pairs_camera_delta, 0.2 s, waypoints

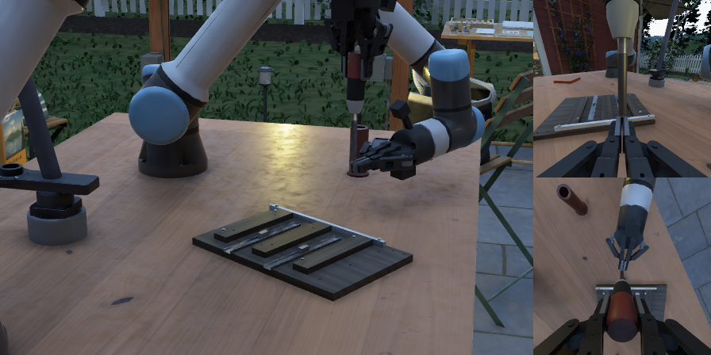R 157 -197 1496, 1 95 33, 72 22 -66, 31. L 176 -23 1568, -81 29 -52, -59 -26 77, 2. Camera 1324, 0 -95 -31

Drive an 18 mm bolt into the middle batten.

R: position x=+0 y=+5 z=+1 grip=-21 | L: position x=+0 y=-1 z=+0 rotation rx=+0.0 ry=+0.0 rz=+0.1 grip=-1
